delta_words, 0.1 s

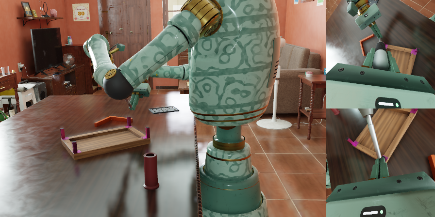R -149 376 1465, -24 69 -68, -94 1 33, 2. L -194 243 1346, 23 76 61, 49 45 -74, 32. Base. Camera 483, -1 26 97, 100 3 0

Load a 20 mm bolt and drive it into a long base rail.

R right 0 tipaway 0 close 2 L away 1 tipaway 0 close 10 B500500500
